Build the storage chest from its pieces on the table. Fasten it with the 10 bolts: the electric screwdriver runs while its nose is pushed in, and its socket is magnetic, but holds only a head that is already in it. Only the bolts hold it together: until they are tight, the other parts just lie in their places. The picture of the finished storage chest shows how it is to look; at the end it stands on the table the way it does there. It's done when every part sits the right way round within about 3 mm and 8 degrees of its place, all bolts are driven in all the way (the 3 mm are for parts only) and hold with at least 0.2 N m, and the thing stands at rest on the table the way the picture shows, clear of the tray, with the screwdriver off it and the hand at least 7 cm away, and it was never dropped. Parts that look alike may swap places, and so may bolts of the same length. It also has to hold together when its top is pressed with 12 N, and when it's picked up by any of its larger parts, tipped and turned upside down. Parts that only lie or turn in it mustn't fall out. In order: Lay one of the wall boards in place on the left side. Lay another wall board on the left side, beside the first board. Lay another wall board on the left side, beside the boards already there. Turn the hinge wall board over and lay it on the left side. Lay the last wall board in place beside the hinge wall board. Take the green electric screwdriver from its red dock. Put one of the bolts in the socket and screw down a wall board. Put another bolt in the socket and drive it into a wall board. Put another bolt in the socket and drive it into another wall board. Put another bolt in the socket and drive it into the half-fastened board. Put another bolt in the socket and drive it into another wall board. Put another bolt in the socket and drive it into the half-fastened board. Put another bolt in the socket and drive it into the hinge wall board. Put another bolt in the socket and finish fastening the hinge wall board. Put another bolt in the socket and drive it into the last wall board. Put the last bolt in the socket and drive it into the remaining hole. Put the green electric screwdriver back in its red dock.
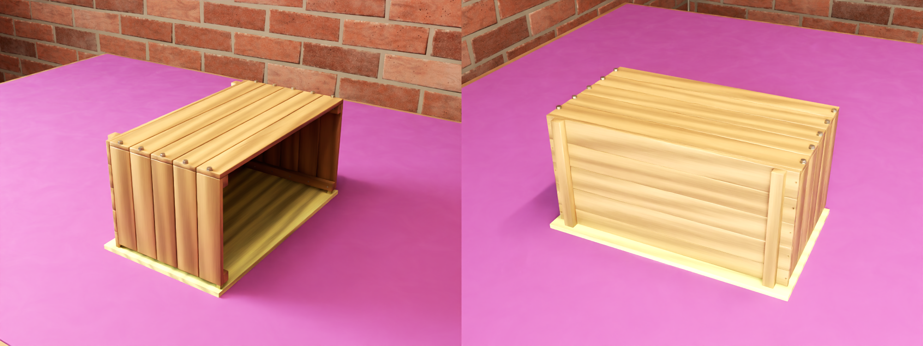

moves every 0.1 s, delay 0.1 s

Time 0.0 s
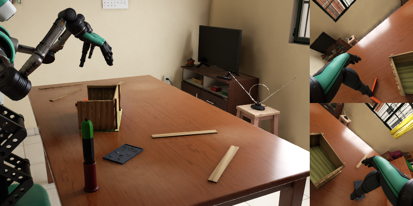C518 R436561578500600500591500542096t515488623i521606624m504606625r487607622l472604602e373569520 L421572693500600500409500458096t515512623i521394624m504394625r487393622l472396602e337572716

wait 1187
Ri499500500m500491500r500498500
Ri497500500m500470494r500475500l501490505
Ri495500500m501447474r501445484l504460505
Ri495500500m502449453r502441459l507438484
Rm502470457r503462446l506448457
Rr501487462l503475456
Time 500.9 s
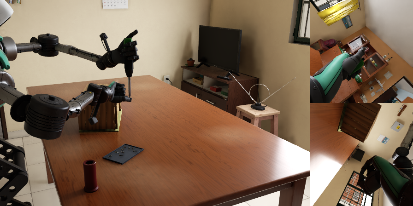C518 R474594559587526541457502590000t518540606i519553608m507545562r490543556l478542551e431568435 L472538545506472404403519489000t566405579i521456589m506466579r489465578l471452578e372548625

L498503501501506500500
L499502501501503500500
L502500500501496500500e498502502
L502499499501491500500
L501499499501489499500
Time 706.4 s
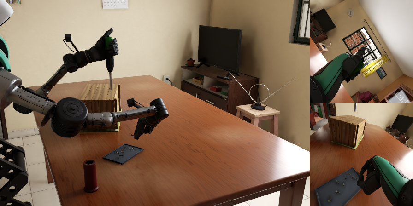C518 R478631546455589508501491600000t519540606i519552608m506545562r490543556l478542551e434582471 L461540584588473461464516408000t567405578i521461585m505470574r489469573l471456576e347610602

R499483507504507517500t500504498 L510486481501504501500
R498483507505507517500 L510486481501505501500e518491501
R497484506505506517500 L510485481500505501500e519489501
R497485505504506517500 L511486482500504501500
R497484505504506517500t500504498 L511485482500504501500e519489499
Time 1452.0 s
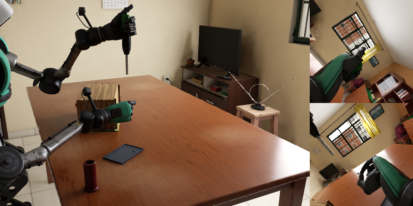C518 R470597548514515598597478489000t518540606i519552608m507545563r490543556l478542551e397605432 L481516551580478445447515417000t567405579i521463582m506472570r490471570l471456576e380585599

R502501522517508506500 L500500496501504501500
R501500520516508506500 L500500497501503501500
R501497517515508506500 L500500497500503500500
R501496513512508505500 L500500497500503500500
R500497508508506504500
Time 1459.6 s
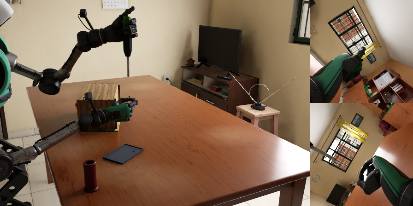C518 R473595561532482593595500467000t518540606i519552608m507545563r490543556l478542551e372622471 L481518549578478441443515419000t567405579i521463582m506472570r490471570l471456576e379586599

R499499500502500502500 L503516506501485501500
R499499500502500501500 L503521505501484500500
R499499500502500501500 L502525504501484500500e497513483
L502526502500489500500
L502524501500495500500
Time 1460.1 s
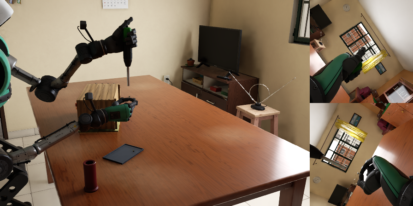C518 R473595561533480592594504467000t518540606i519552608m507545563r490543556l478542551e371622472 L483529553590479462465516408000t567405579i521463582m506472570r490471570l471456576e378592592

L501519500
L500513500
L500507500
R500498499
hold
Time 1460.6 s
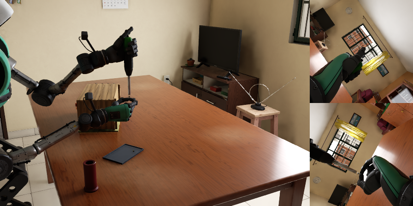C518 R473595561533480592594504467000t518540606i519552608m507545563r490543556l478542551e371622472 L484537553591478464467516407000t566405579i521463582m506472570r490471570l471456576e375597590

hold
R499500500
hold
hold
hold
hold
hold
hold
hold
hold
hold
hold
hold
hold
hold
Rt501503498
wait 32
L499500499
L498501499e500499502
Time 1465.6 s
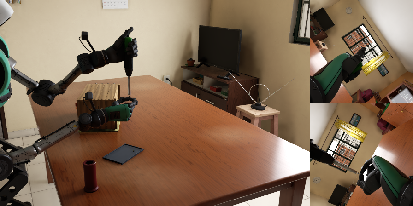C518 R473595561533480592594504467000t518540606i519552608m507545563r490543556l478542551e371622472 L484537553591478464467516407000t566405579i521463582m506472570r490471570l471456576e375597590

hold
hold
L500499500
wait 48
L500500500
L500502500
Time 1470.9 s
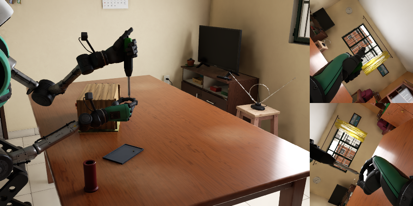C518 R473595561533480592594504467000t518540606i519552608m507545563r490543556l478542551e371622472 L484538553591478464467516407000t566405579i521463582m506472570r490471570l471456576e375597590

L501502501500498501500
L501500502500495501500
L501499502500494501500
L500499500501494500500
L498500499501498500500
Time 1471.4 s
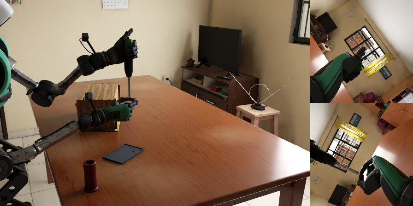C518 R473595561533480592594504467000t518540606i519552608m507545563r490543556l478542551e371622472 L484539554593478470473516405000t566405579i521463582m506472570r490471570l471456576e375597588

L497500498500503500500
L498500498500507501500
L499499498500510501500e496499515
L499499499500510501500
L499499499500508500500
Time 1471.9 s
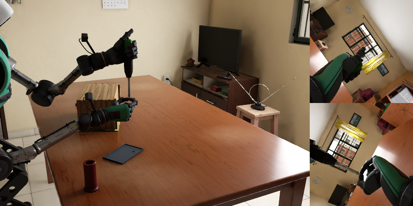C518 R473595561533480592594504467000t518540606i520552608m507545563r490543556l478542551e371622472 L484539553590478462465516408000t566405579i521463581m506472570r490471570l471456576e374597590

L499499500501503500500
L499499500501498500500
L499499500501495500500
L499500499500494501500
L500500500500495501500
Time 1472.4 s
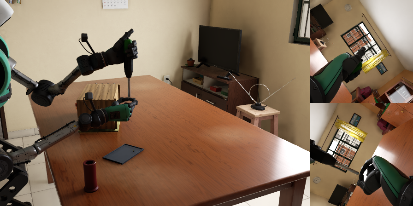C518 R473595561533480592594504467000t518540606i520552608m507545563r490543556l478542551e371622472 L483539553590478462465516408000t566405579i521463581m506472570r490471570l471456576e374597591

L501500501
L501498501
L499495500
hold
hold
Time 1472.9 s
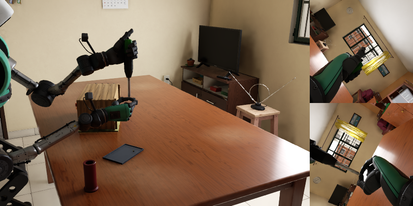C518 R473594561533480592594504467000t518539606i520552608m507545563r490543556l478542551e371622472 L484539554591478465468516407000t566405579i521463581m506472570r489471570l471456576e375597590

hold
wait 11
Rt500503499i500497498
Rt500501500i500499500
Rt500499500i500501500
Rt500498500i500502500
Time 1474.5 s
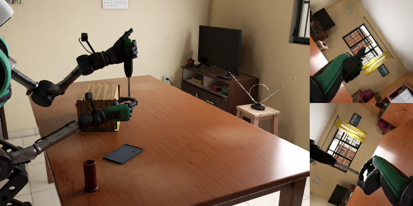C518 R473595561533480592594504467000t519539606i519552608m507545563r490543556l478542551e371622472 L484538553591478465468516407000t566405579i521463581m506472570r489471570l471456576e375597590

Rt500497500i500503500
Rt500497500i500503500
Rt500499500i500503500m500499505r500499502l500498504
Rt499500500i499502500m500499506r500498506l500499503
R499500499t499500500i499502500m499501507r500500505l501498506 L500496500
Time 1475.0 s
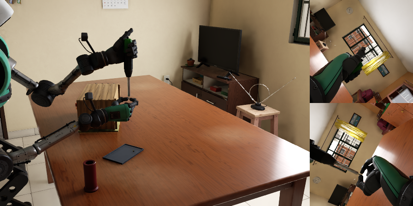C518 R473595561533480592594504467000t518536606i519556608m507544565r490542557l478540553e371622472 L484538553591478465468516407000t566405579i521463581m506472570r489471570l471456576e375597590

R497503494m499500506r500499503l501499504 L500490500
R494504489499500500500m500500502r500500502l500500503 L497486503501499500500e504494503
R491502485495498501500m500500502r500500502l500500502 L487486509501495500500
R489496485491496502500m500500502r500500502l500500502e529493444 L477490517501490501500
R488490488487494502500r500500502 L468497522500485501500
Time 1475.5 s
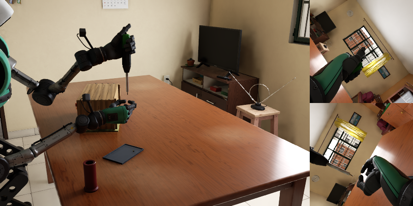C518 R470596556531485594595503469000t518536606i518558608m506544572r490541563l479539558e371622465 L481534556592478469472516405000t566405579i521463581m506472570r489471570l471456576e375596590

R488486492484493502500m500500502r500500502 L463503526500483500500e485513505
R489485495483493503500r500500502 L460505530500482500500
R491484496483493503500r500499501 L459505532500482500500
R491484496483493503500r500499501 L459507531500482501500e481512507
R491484494482493503500 L459509529500482501500
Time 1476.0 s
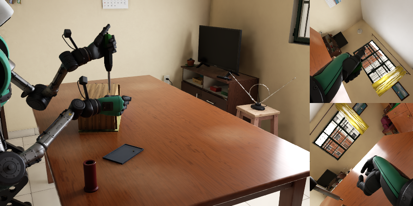C518 R465590553521513597598501479000t518536606i518558608m506544574r490541566l479539559e395610439 L461536572598478498501516401000t566405579i521463581m506472570r489471570l471456576e368603593

R490483494482493503500 L460508529500482500500m500498495
R489482495483493503500e534463485 L460506530500481500500e483508507
R489482496483492503500 L460505531500481500500
R490483497483492503500 L460504531500482500500
R489484498483493503500 L460505531500482500500e483506509
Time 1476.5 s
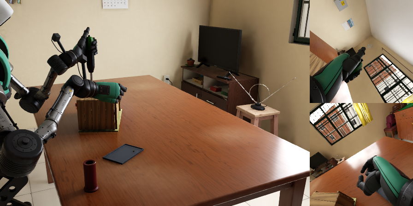C518 R459583550508543590600501491000t518536606i518558608m506544574r490540566l479539559e413591430 L440540589594478528532516407000t566405579i521463581m506472570r489471570l471456576e358607597

R489484498483493503500 L463508528500483500500
R489485497483493503500 L471514523500485501500
R491486496483493502500 L481519517500489501500
R492488497486494502500 L490520508
R494490498490495502500 L496517502
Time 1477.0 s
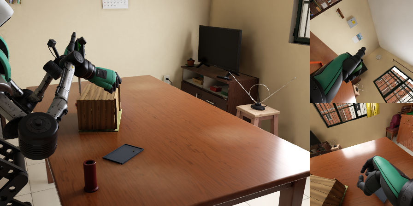C518 R453577548496567574600505502000t518536606i518558608m506544574r490540566l479539559e424581434 L425546601584478549553517417000t566405579i521463581m506472570r489471570l471456576e347611601

R496494499494497501500 L499509500499499500500e493504495
hold
hold
R500500499
hold
hold
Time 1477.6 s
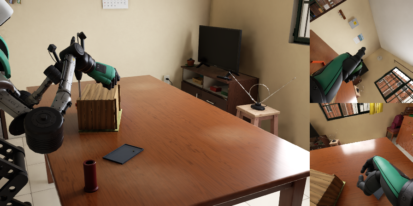C518 R452575547492573568600506505000t518536606i518558608m506544574r490540566l479539559e428579437 L424550601584478550554516417000t566405579i521463581m506472570r489471570l471456576e344612600

hold
hold
hold
hold
hold
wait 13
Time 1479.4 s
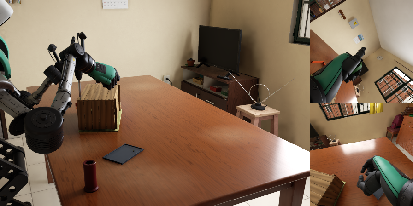C518 R452575547492573568600506505000t518536606i518558608m506544574r490540566l479539559e428579437 L424550602584478550554516417000t566405579i521463581m506472570r489471570l471456576e344612600

hold
hold
hold
hold
hold
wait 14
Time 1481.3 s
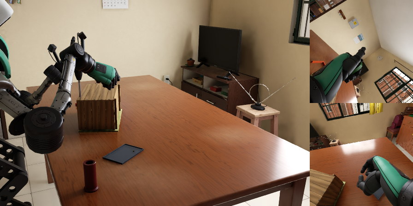C518 R452575547492573568600506505000t518536606i518558608m506544574r490540566l479539559e428579437 L424550602584478550554516417000t566405579i521463581m506472570r489471570l471456576e344612600

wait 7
L499498499
L500495498
L500494497
L499496496
L499499496
hold
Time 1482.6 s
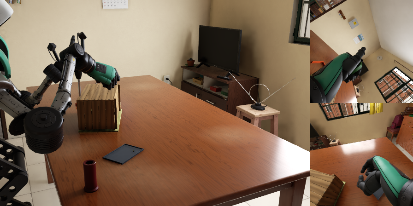C518 R452575547492573568600506505000t518536606i518558608m506544574r490540566l479539559e428579437 L424549600584478550554516417000t566405579i521463581m506472570r489471570l471456576e345612599

hold
hold
hold
hold
hold
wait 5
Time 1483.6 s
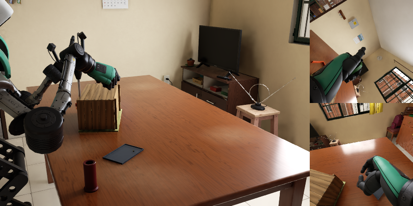C518 R452575547492573568600506505000t518536606i518558608m506544574r490540566l479539559e428579437 L424549600584478550554516417000t566405579i521463581m506472570r489471570l471456576e345612599

hold
hold
hold
hold
hold
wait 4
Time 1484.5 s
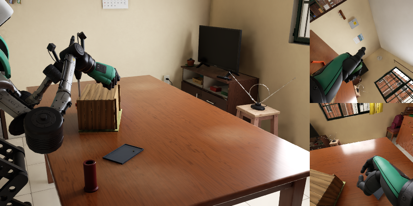C518 R452575547492573568600506505000t518536606i518558608m506544574r490540566l479539559e428579437 L424549600584478550554516417000t566405579i521463581m506472570r489471570l471456576e345612599

hold
hold
hold
hold
hold
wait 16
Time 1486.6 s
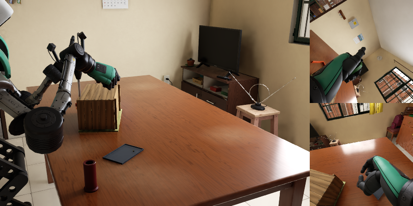C518 R452575547492573568600506505000t518536606i518558608m506544574r490540566l479539559e428579437 L424549600584478550554516417000t566405579i521463581m506472570r489471570l471456576e345612599

hold
hold
hold
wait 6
L499502501
L499506503
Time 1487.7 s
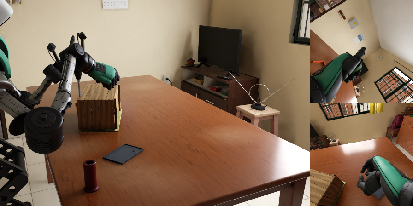C518 R452575547492573568600506505000t518536606i518558608m506544574r490540566l479539559e428579437 L424549600584478550554516417000t566405579i521463581m506472570r489471570l471456576e345612599

L499505502
L499501499
L500499498
L500501498
L500502499
